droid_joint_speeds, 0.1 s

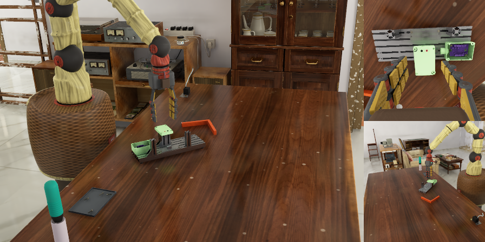R joints 15 -3 46 91 0 46 33, 513 -128 154, -1 1 -100, -74 -67 0, 66. Torso joints 162. Base. Camera 1088 -1634 809, -29 87 -39, 95 30 -4

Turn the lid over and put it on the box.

[0.00, 0.02, 0.01, -0.01, 0.00, -0.03, 0.00, 0.50, 0.000, 0.000, 0.000, 0.00]
